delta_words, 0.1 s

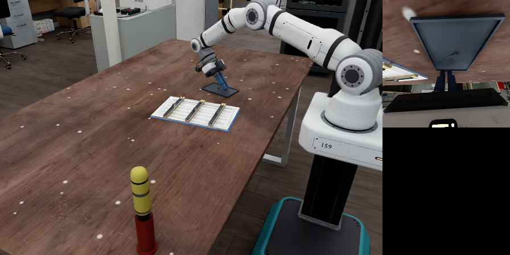R 152 571 1329, 50 72 -48, 63 8 78, 6. Base. Camera 603, 0 51 86, 100 0 0

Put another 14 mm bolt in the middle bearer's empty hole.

R left 8 up 11 near 9 tipnear 5 tipleft 15 close 1
